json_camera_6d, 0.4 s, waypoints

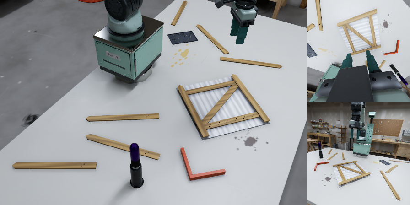R 305 -241 1086, 0 69 72, 18 71 -68, 44. Camera 958, 0 -69 -72
{"arm": {"position": [0.305, -0.241, 1.086], "rotation": [0.985, -0.128, 0.120, 0.175, 0.708, -0.684], "gripper": 0.044}}

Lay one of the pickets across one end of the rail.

{"arm": {"position": [0.315, -0.245, 1.164], "rotation": [0.772, -0.459, 0.440, 0.636, 0.555, -0.536], "gripper": 0.044}}
